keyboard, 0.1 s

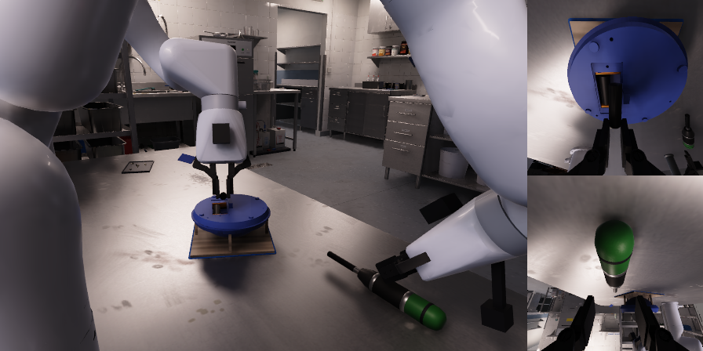R 213 266 416, -39 72 58, -83 1 -56, 52. L -81 216 612, 4 95 -32, 99 0 13, 14. Camera 343, 0 30 95, 100 -1 0

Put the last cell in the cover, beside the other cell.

L> f4 x14
